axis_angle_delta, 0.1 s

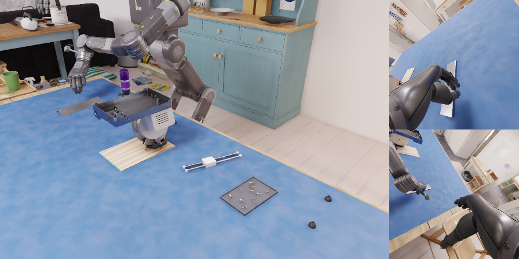R 402 -299 383, 0 1 -100, 82 58 1, 96, tips 15 -12 123, 21 106 124, 4 106 125, -13 107 122, -28 104 102. L 458 -40 55, 0 0 -100, -86 -50 0, 6, tips 15 -36 125, 24 -57 126, 7 -57 126, -10 -40 67, -21 -39 60. Base. Camera 1047 1339 621, -61 -62 -49, -71 70 0

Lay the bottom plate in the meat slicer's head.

right position: 0.0 0.0 0.0; rotation: -0.98 -0.13 -0.16 0.1; thumb: 0.0 0.0 0.0; index: 0.0 0.0 0.0; middle: 0.0 0.0 0.0; ring: 0.0 0.0 0.0; little: 0.0 0.0 0.0
left position: 0.0 0.0 -0.4; rotation: 0.82 -0.56 -0.03 0.5; gripper: 0.6; thumb: 0.0 0.0 0.0; middle: 0.0 -0.1 0.0; ring: -0.1 0.0 0.0; little: 0.1 0.1 0.0
base: 0.0 0.0 0.0
